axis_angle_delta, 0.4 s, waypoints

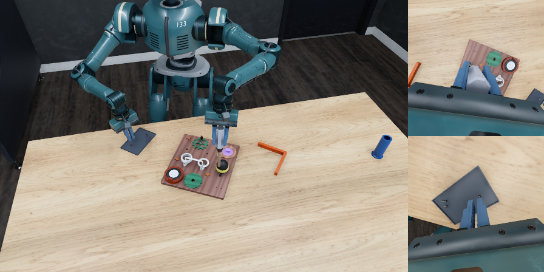R 475 -117 55, 0 11 -99, 77 -64 -7, 6. L 609 292 230, 34 0 -94, 0 -100 0, 28. Base. Camera 1373 361 1044, -69 -11 -72, -15 99 -1

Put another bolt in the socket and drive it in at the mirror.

right position: -0.2 -1.0 -0.2; rotation: -0.91 0.04 -0.42 6.6; gripper: 0.8
left position: 0.3 0.7 -3.7; rotation: 0.58 -0.49 0.65 0.1; gripper: 0.0
base: 0.0 0.0 0.0
